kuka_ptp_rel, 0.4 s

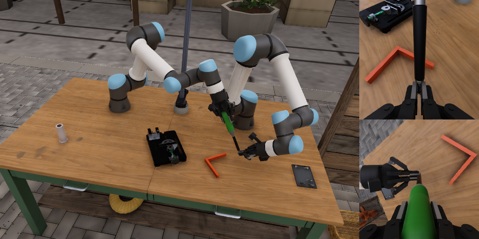R joints 52 28 77 135 83 -101, 417 294 278, 21 45 -86, -37 -78 -50, 33. L joints -32 15 112 81 66 22, 469 400 114, -33 -70 -63, -91 43 1, 4. Camera 1505 226 1048, -79 -12 -60, -18 98 3

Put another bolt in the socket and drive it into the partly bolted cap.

R: PTP_REL {A1 0.08, A2 -0.06, A3 0.40, A4 0.59, A5 0.18, A6 -10.71}
R: GRIP(23.6)
L: GRIP(3.3)
